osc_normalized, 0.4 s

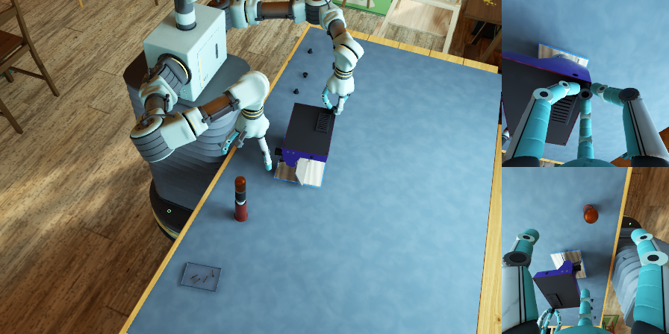R 398 -308 1073, 0 0 -100, -86 51 0, 142, tips 0 -82 147, 71 41 147, -71 41 147. L 561 71 971, 0 -1 -100, 54 84 -1, 20, tips 0 17 146, 16 -9 146, -16 -9 146. Base. Camera 713 -1063 2034, -24 57 -79, 92 40 1

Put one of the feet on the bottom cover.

[0.000, 0.000, 0.000, 0.000, 0.000, 0.000, -1.00, 0.000, 0.000, 0.000, 0.000, 0.000, 0.000, 0.000, 0.000, 0.000, -0.003, 0.002, -0.019, 0.007, 0.001, 0.000, 0.92, 0.000, 0.000, 0.000, 0.000, 0.000, 0.000, 0.000, 0.000, 0.000, 0.000, 0.000, 0.000]
